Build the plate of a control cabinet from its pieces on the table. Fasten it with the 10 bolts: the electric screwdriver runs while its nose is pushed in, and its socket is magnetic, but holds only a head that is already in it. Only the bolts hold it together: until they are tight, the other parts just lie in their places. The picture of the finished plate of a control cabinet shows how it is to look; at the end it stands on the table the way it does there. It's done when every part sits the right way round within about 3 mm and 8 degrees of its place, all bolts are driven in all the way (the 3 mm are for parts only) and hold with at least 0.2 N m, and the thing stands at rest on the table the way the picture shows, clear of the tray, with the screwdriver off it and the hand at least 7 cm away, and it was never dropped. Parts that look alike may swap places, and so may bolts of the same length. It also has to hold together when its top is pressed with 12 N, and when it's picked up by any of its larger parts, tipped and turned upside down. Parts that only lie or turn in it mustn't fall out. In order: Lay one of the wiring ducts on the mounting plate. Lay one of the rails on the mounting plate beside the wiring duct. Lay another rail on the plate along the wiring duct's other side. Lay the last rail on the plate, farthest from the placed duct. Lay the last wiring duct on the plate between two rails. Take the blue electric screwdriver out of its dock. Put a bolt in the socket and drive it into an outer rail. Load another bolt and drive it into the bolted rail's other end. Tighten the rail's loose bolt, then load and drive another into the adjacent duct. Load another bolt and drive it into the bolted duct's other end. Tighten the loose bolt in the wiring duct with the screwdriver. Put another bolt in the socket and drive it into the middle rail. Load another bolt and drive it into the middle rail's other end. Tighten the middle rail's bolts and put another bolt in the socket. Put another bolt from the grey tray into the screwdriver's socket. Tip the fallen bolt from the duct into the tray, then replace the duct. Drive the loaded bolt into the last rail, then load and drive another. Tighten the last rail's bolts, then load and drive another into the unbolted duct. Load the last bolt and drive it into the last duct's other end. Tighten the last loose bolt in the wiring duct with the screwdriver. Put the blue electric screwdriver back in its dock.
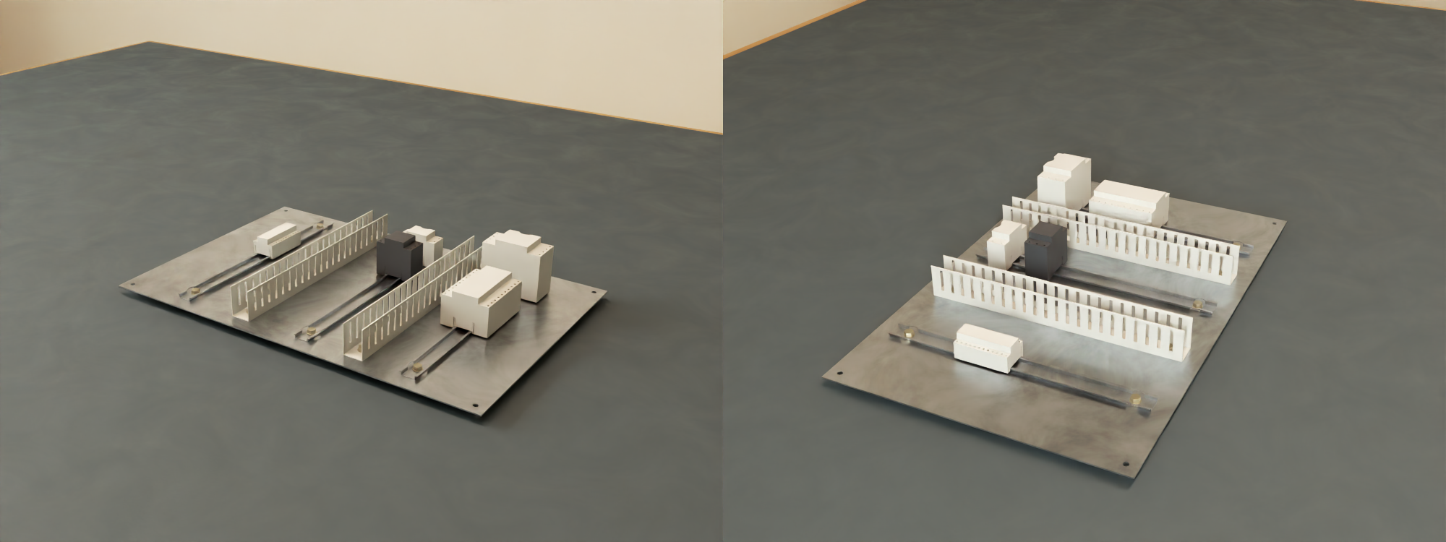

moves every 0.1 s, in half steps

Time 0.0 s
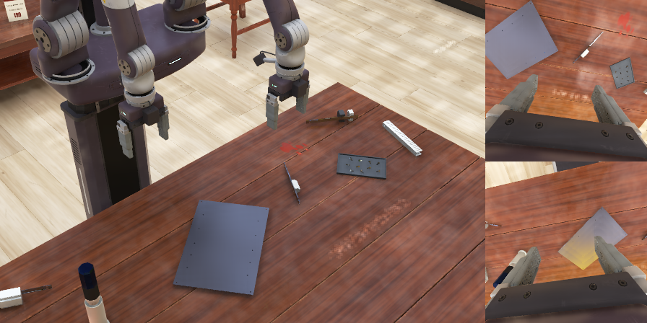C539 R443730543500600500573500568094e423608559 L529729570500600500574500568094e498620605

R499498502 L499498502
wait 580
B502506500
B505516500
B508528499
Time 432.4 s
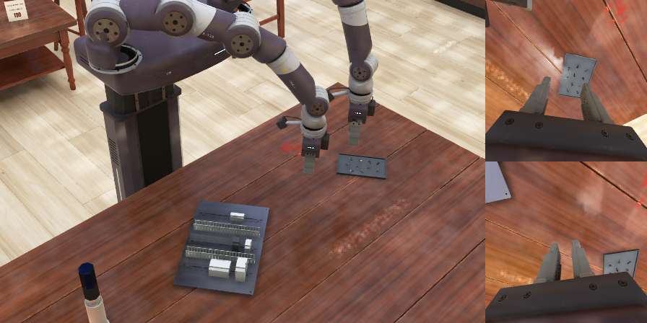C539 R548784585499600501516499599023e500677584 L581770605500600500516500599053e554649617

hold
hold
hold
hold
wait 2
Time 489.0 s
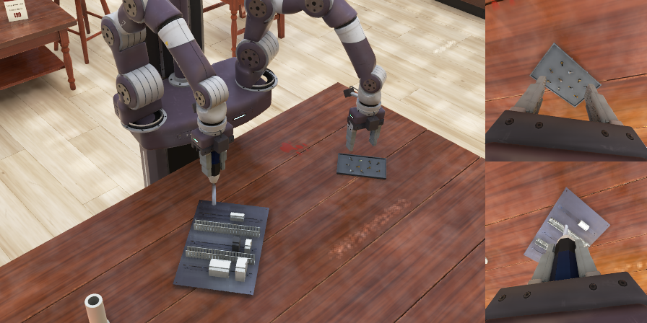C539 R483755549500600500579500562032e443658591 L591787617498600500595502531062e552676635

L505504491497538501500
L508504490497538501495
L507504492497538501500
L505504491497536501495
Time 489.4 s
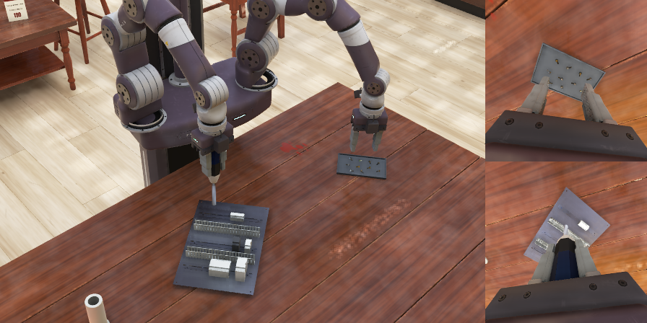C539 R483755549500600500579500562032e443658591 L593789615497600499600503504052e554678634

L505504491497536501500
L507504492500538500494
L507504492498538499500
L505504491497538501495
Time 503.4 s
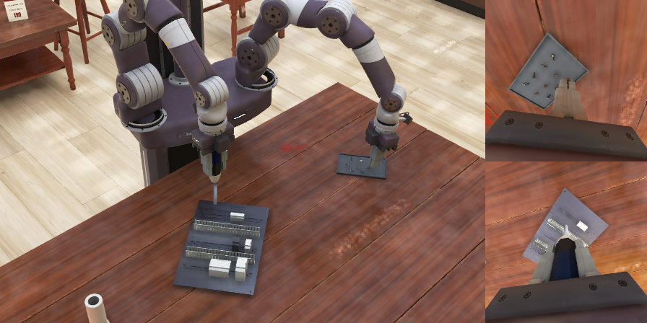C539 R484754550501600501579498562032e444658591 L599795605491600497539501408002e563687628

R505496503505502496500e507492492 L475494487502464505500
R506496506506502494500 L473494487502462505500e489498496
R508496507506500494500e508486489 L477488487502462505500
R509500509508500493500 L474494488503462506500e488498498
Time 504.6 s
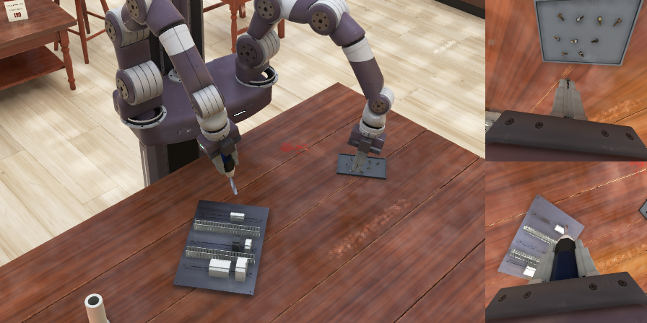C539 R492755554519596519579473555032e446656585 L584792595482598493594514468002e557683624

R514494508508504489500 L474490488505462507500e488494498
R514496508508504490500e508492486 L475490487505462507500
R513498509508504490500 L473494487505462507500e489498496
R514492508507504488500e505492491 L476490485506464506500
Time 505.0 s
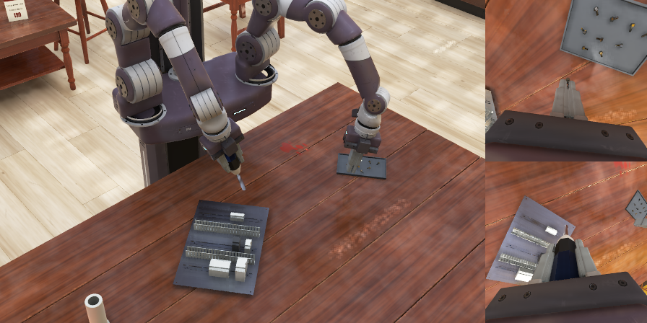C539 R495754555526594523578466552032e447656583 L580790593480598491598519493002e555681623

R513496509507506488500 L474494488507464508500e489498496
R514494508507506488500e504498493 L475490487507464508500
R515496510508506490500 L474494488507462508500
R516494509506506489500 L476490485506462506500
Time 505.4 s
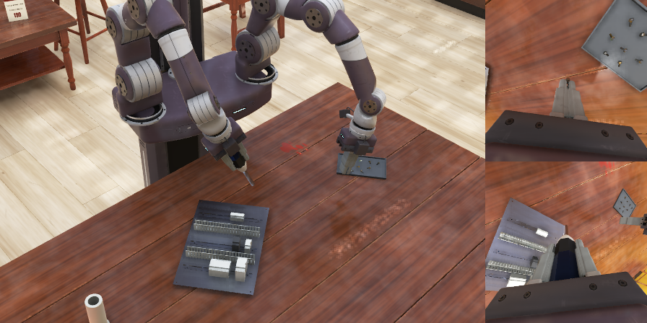C539 R500754557535590527577456546032e448656582 L574789589477597490594525525002e553680622

R516498509506506489500 L474494488507464508500
R514494508507506488500 L474492488507464508500
R516494509507506488500 L475492487509464509500
R517496507504506489500 L475492487510464508500
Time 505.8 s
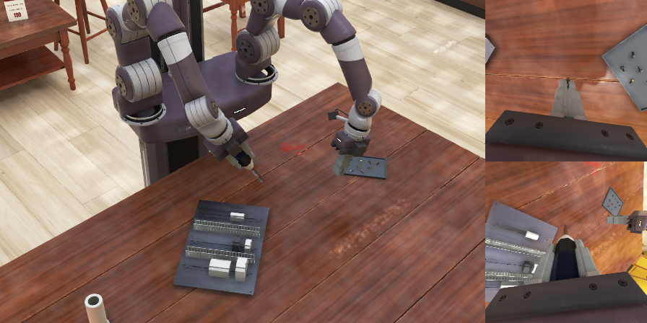C539 R503754559544585529575448540032e448657582 L569788586474596490582528550002e551679620

R517496507503508490500 L476494489510464508500e489500496
R515494506504508489500e501500498 L476494489509462509500
R514494508504508489500 L474492488509464509500e491500495
R517496507504508489500e502498496 L475492487510464508500
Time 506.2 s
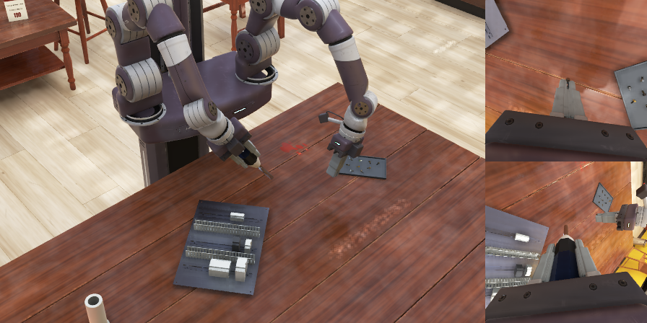C539 R507753560551581528573442535032e448657582 L565787584472595489566528569002e549678619

R516496509504508489500 L474494488511464508500
R515492506503508490500 L477490487510464508500
R514494508503510490500 L477492487510464510500
R517494507501510489500 L477490487510464510500
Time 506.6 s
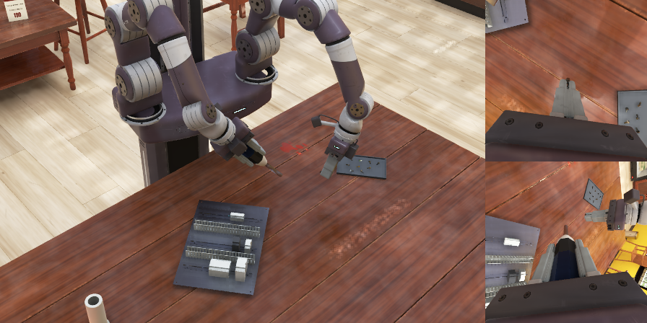C539 R511753561560576526570435528032e448658582 L560786581468594488540525588002e548677618

R517496507500510491500e504500500 L474492488511464508500
R515498506502508492500 L474494488511464508500e488500498
R513500505502508492500e507500495 L475492487511466508500
R512502507501506494500 L475492487511466508500e489502496
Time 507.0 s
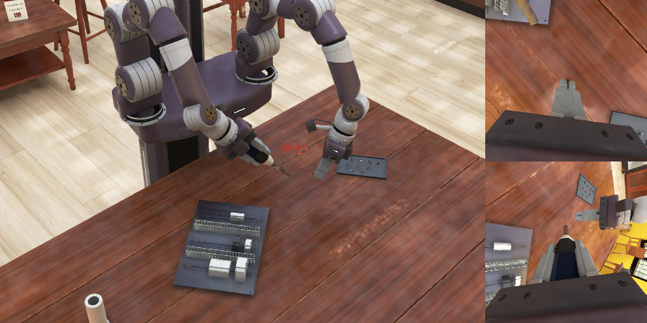C539 R514753562565572524568431524032e448659583 L555785578466593488517519597002e546676616

R515500506498506495500e510498494 L478490486511464508500
R512504507500504496500 L476496489513464509500
R511500504500504496500 L477492487513466509500
R509504505 L476494489513466509500
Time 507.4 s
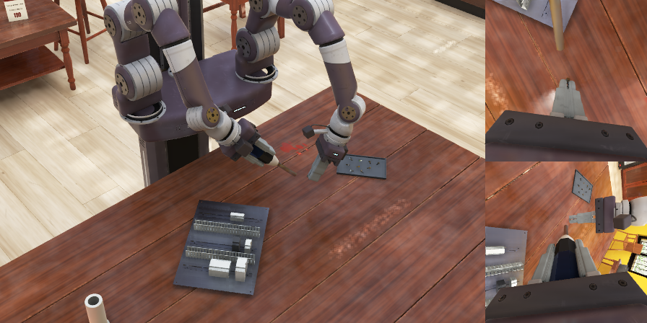C539 R518755563568570522567429521032e450659582 L550784575463592488491510599002e545675614

R507502504 L478492490512468507500
R504502505 L482492492511476506500e491500500
R503502504 L487494495506484506500
R503500504 L492494498503490504500
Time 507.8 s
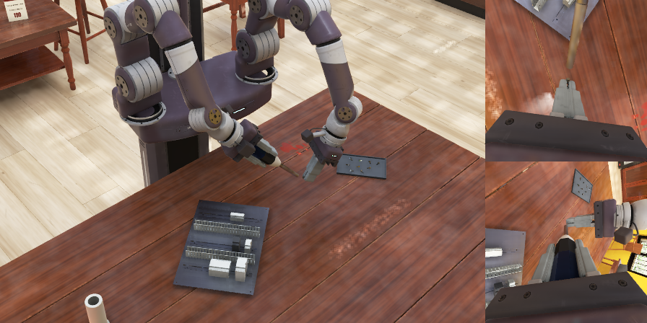C539 R519756563568570521567429521032e451661582 L547783573461591487472501596002e543675614

R504500502
hold
hold
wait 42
R501498503
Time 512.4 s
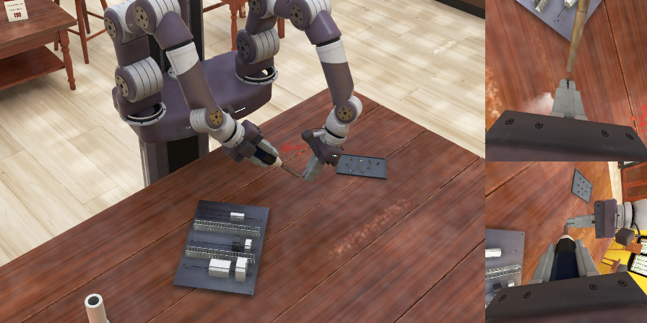C539 R520756564568570521567429521032e451661582 L546782573461591487470501596002e543675614

R504498505
R506500506e509500496
R508504507
R509504505
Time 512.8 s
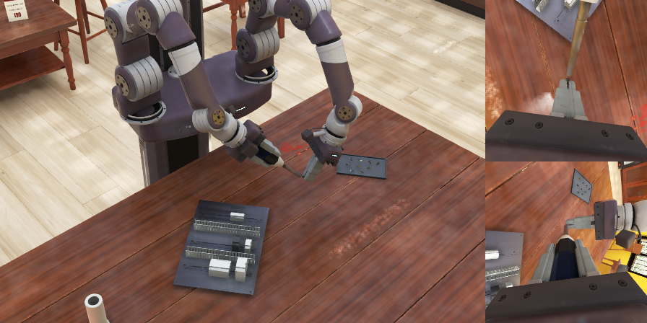C539 R521757564568570521567429521032e453661581 L546782573461591487470501596002e543675614

R505502503 L499498502
R501498503
hold
hold
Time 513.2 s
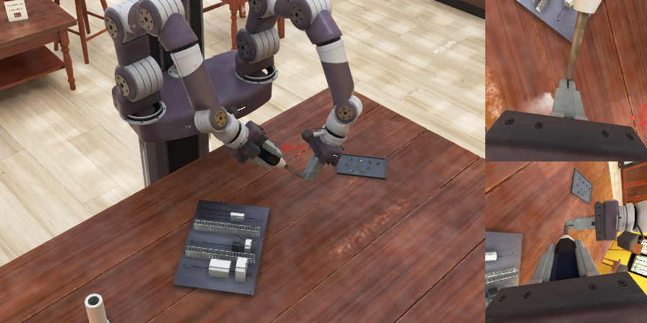C539 R522758565568570521567429521032e454662581 L547782573461591487470501596002e543675614

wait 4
R499496502
R501496503
R503498504
R504500502
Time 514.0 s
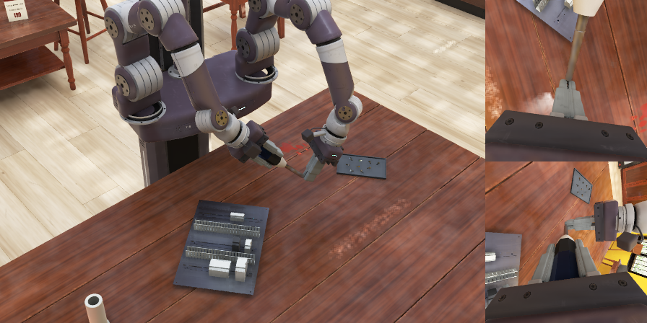C539 R523758565568570521567429521032e454662581 L547782573461591487470501596002e543675614

R504500502
R504502502
R505504503
R507504504
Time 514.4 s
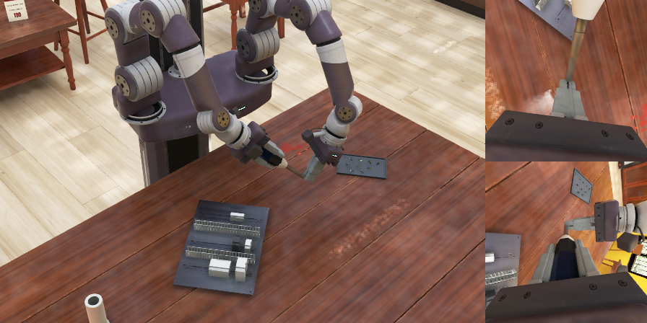C539 R524759565568570521567429521032e455662581 L547782573461591487470501595002e543675614

R507504504
R504504505
hold
hold
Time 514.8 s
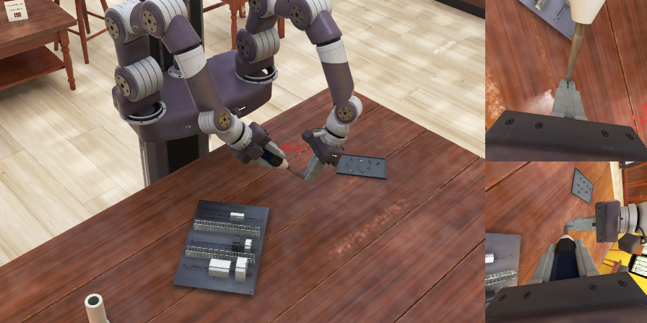C539 R524759565567571521567429522032e455663581 L547782573461591487471501596001e543675614

R501498503
R498496504
R496494503
R497494501
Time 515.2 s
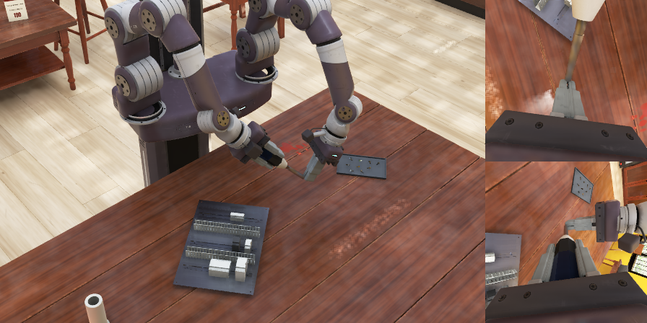C539 R524759565568571521567429521032e455662581 L547782573461591487470501596002e543675614

R497494501502500496500
hold
hold
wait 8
R497494501
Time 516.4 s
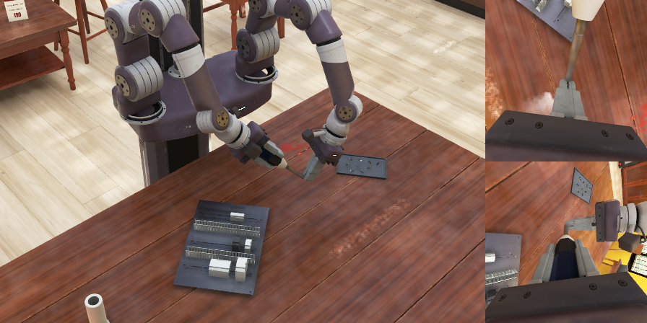C539 R523759565568570521567429521032e454662581 L547782573461591487470501596002e543675614

hold
hold
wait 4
L497500501501500498500
hold
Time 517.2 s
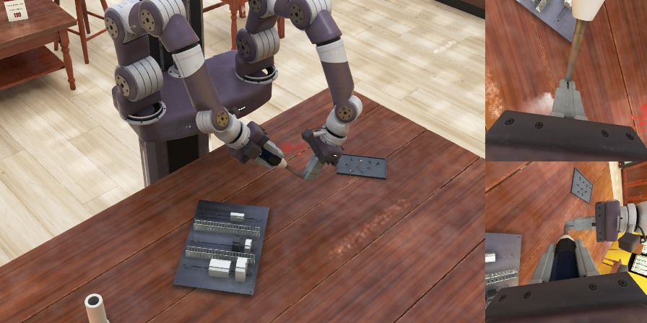C539 R523759565568570521567429521032e454662581 L546782573461591487470501596002e543675614

hold
hold
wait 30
L497502501500500500515
L497502501500500500511
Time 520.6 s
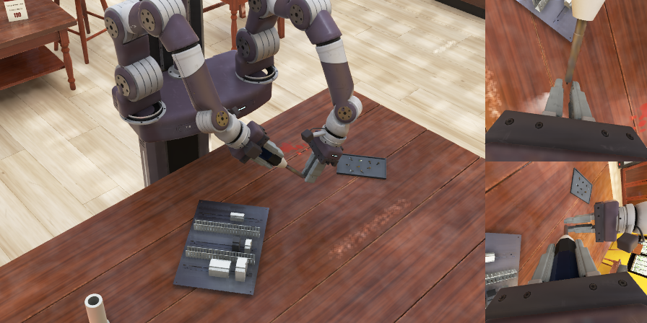C539 R523758565568570521567429521032e454662581 L546782573461591487471501596015e543675614

hold
hold
L499498502
R496494500e503492495 L503500504
R491490500 L507504504e504506502
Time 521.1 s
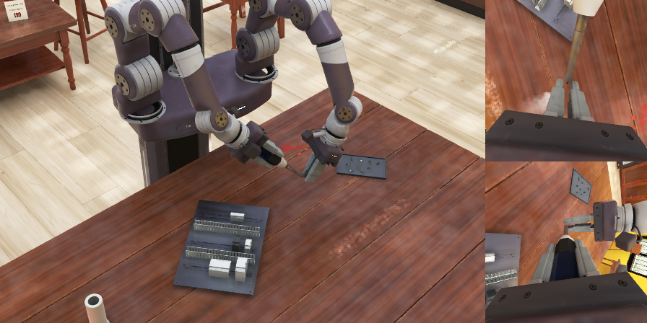C539 R523758565569570521566428521032e454662581 L547782573461591487471501596013e543675613

R486484497501498503500e498482495 L514510508496504498500
R481482494502496505500 L520512513493508496500e510512508
R482482490505492512500 L528510520489516492500
R482492490508490518500 L529512525485524490500
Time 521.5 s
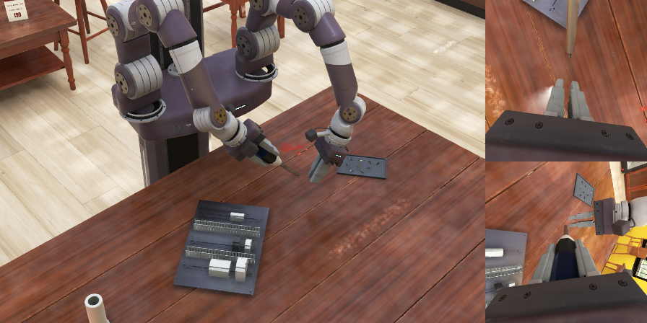C539 R520755564564572525569431521032e454658579 L551785576462592486477506597013e546677615

R485494490507488524500 L535506528483528486500
R488500489505486528500 L536506529482530483503
R489502487502488533500 L536506529482532483500
R487502486497490535500 L536506529484534484495
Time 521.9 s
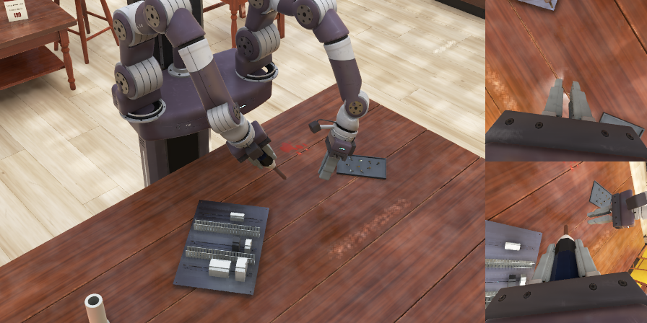C539 R517756560543584534581448526032e458657575 L560787582469593480503522598014e547677620

R487502486492494535500 L538506530486532483500
R488502484489496533500 L538506530487532482500
R490500481485500531500 L536504529487532482500
R490500481480502528500 L536506531487534482500
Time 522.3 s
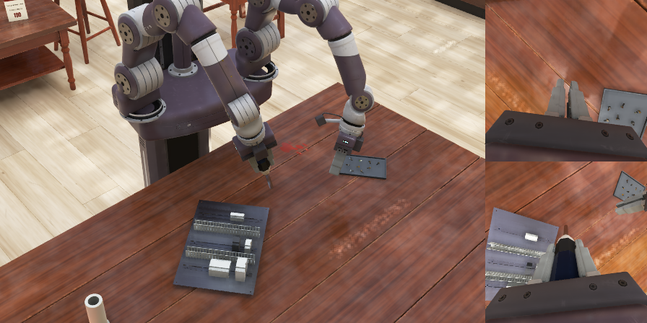C539 R515757557521594527591471531032e463656575 L568789588476594478529529591011e549678625

R490500481476502528500 L536506531489534483500
R492500482475504525500 L538506530490534481500
R494504483475506521500 L538506530491532479500
R494506483475506516500 L536504531493532480503
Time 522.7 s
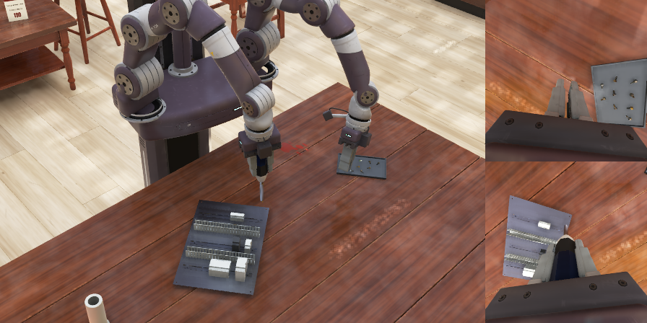C539 R513758553505599509595493531032e467656578 L576790595483595475555530578011e551679629

R493518487478504511500 L536504531494534481500
R495528493485504506500 L537504532495534479496
R496536498494502503500 L536506531495534479500
R498536499 L536504529495534479500
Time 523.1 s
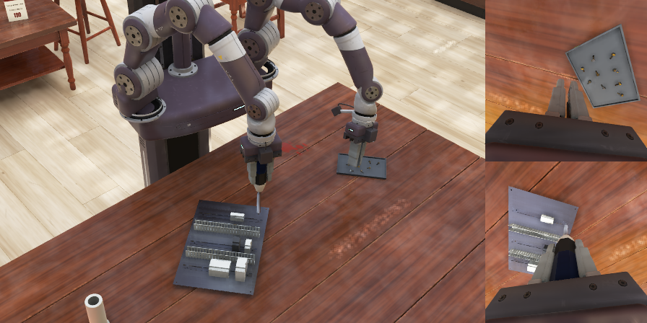C539 R513765551500600500595500530032e470658578 L585792601491596475576523560010e552681633

R497530501 L536506529497534480500
R496518503 L538504530500534479500
R498506504 L536504531502534480500
L535506533502534480500
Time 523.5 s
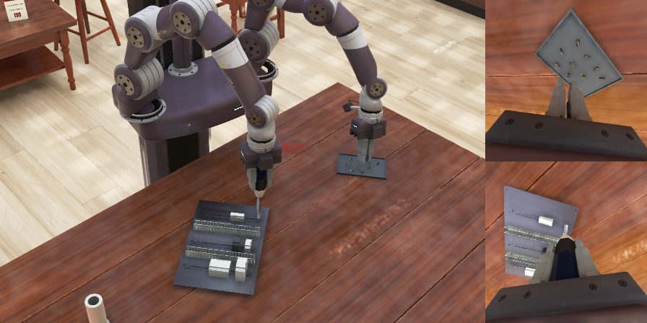C539 R513769551500600500595500530032e473661577 L593793607498597476591512539010e554683637

L536508531502534480500
L532512529502530483500
L524516522503524486500
L516522516503516490500
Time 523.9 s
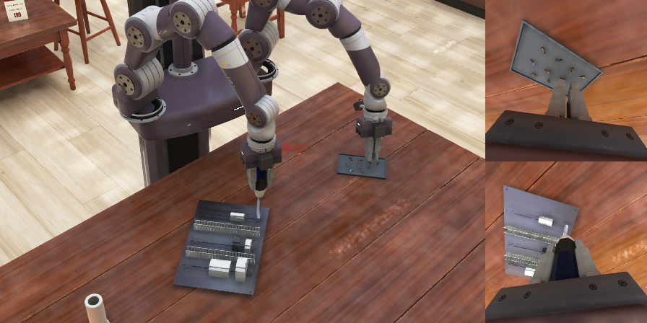C539 R513769551500600500595500530032e473661577 L600797613504597477598501519010e556686639

L508522507
L499518502501502498500
L497508501
hold
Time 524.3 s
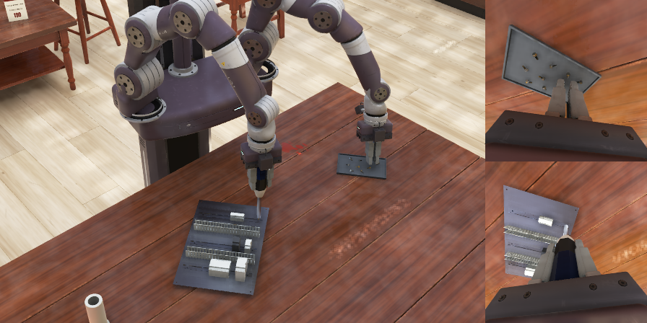C539 R513769551500600500595500530032e473661577 L600800613504597478599500517010e557689639

hold
hold
hold
hold
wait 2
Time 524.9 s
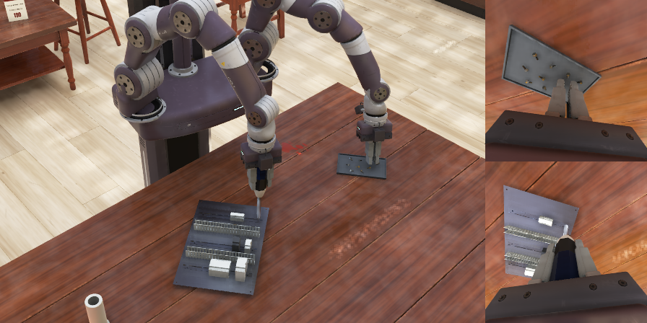C539 R513769551500600500595500530032e473661577 L600800613504597478599500517010e557689639

hold
hold
hold
hold
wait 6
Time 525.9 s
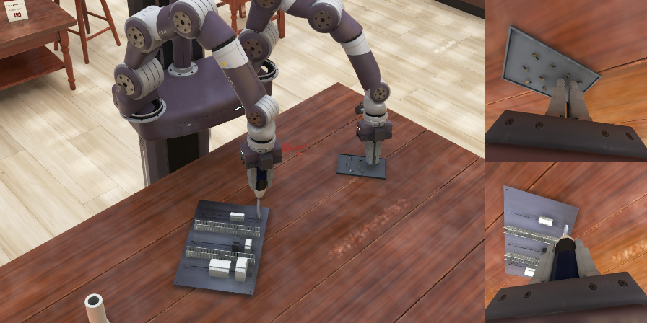C539 R513769551500600500595500530032e473661577 L600800613504597478599500517010e557689639

hold
hold
hold
hold
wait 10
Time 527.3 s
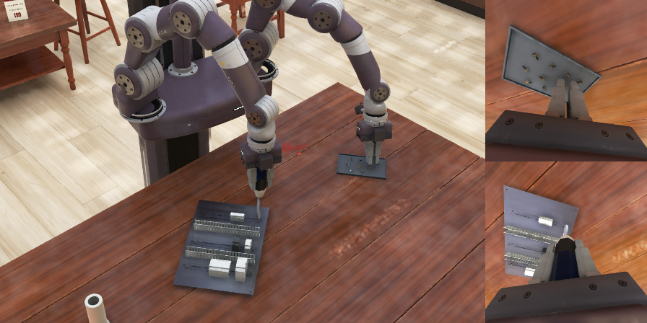C539 R513769551500600500595500530032e473661577 L600800613504597478599500517010e557689639

hold
hold
hold
hold
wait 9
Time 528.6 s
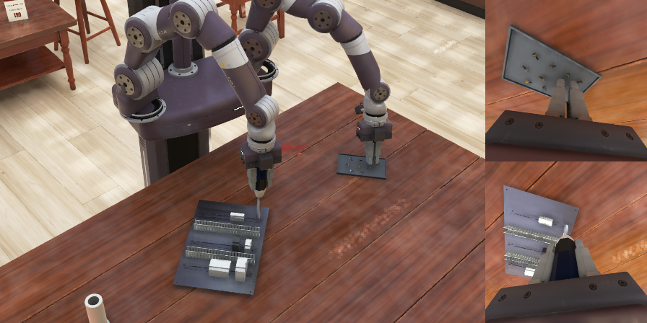C539 R513769551500600500595500530032e473661577 L600800613504597478599500517010e557689639

hold
hold
hold
hold
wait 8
